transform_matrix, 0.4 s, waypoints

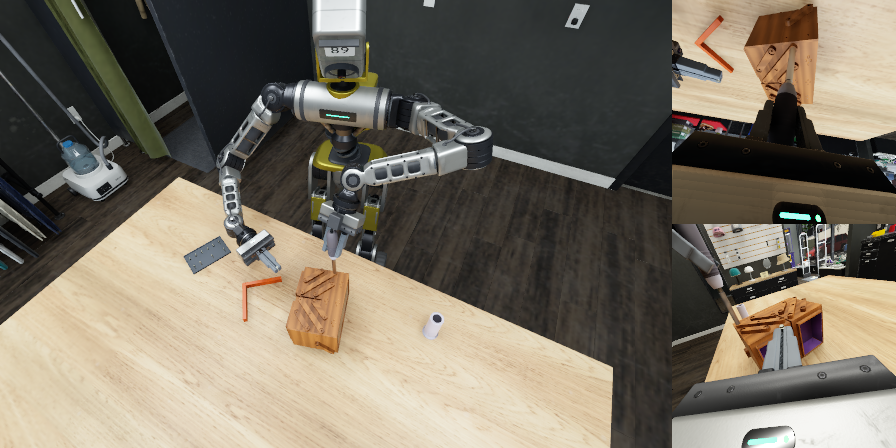R 533 -90 166, 50 86 -9, 86 -50 0, 2. L 499 80 269, 51 -16 -85, 30 95 0, 29. Base. Camera 969 240 1000, -60 -18 -78, -25 97 -3
right matrix: 0.042 0.863 0.503 0.533 0.074 -0.504 0.860 -0.090 0.996 0.001 -0.085 0.166; gripper: 0.002
left matrix: -0.808 0.303 0.505 0.499 0.256 0.953 -0.161 0.080 -0.530 -0.001 -0.848 0.269; gripper: 0.029
base: 0.000 0.000 0.000

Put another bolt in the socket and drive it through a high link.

right matrix: 0.044 0.864 0.501 0.533 0.077 -0.503 0.861 -0.090 0.996 0.001 -0.088 0.168; gripper: 0.000
left matrix: -0.808 0.303 0.505 0.500 0.258 0.953 -0.159 0.080 -0.530 0.002 -0.848 0.263; gripper: 0.020
